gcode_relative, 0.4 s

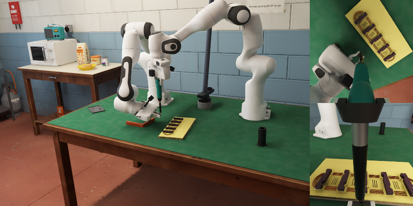R 441 -98 76, -29 92 -25, 95 30 0, 2. L 436 -86 279, 0 0 -100, 44 90 -1, 34. Camera 1935 900 729, -79 -54 -30, -54 84 -7

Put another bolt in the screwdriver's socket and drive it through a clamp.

T1 G91 G1 X-1.2 Y-1.6 Z2.8 A0.0 B0.0 C-1.5 S0.0
T2 G91 G1 X0.0 Y0.0 Z0.0 A0.0 B0.0 C0.0 S1.1
